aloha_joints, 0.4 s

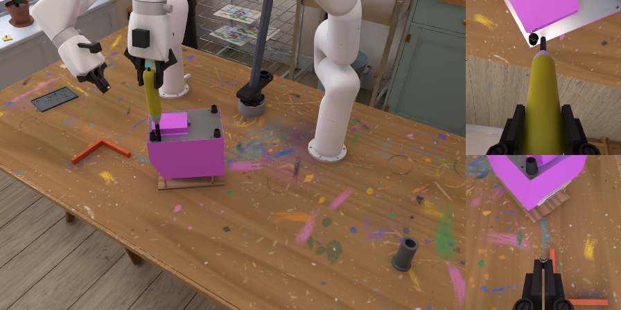R joints -44 -14 25 135 47 82 -128, 426 -280 238, 0 71 -71, 100 0 -1, 2. L joints 45 7 -2 85 -12 80 -120, 490 -7 387, 25 7 -97, -26 97 0, 34. Camera 1132 648 928, -63 -41 -66, -55 84 1
[0.793, 0.130, -0.038, 1.479, -0.217, 1.399, -2.098, 0.38, -0.769, -0.237, 0.438, 2.354, 0.827, 1.425, -2.236, 0.02]

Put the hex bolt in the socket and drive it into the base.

[0.793, 0.121, -0.039, 1.520, -0.218, 1.365, -2.093, 0.00, -0.769, -0.237, 0.438, 2.354, 0.827, 1.425, -2.236, 0.00]
